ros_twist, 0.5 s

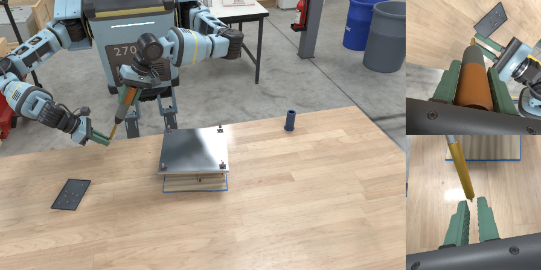R 473 -156 187, -6 69 -72, 100 9 1, 12. L 466 -51 340, 5 -51 -86, 35 -80 49, 34. Base. Camera 1445 56 927, -77 12 -62, 18 98 -4

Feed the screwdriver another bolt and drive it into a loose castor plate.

right_twist: {linear: {x: 0.039, y: -0.082, z: -0.061}, angular: {x: -0.33, y: 0.48, z: -0.61}}
right_gripper: {position: 0.015}
left_twist: {linear: {x: -0.006, y: 0.068, z: 0.013}, angular: {x: 0.16, y: 0.01, z: 0.02}}
left_gripper: {position: 0.001}
cmd_vel: {linear: {x: 0.000, y: 0.000}, angular: {z: 0.000}}
